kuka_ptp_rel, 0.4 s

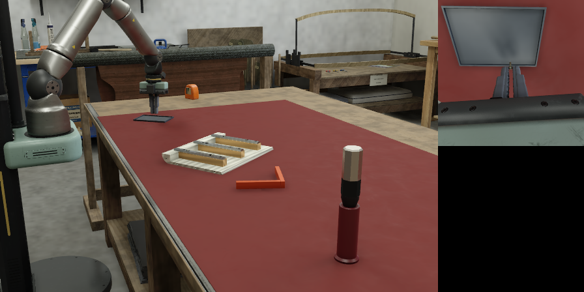R joints -26 34 5 104 -6 46 -21, 476 243 48, -5 -6 -100, 83 -56 0, 6. Torso joints 430. Base. Camera -31 -1828 496, 35 90 -28, 93 -36 -2

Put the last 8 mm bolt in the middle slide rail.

PTP_REL {A1 0.24, A2 1.35, A3 -1.65, A4 -4.52, A5 -6.76, A6 12.50, A7 -6.75}
GRIP(0.0)
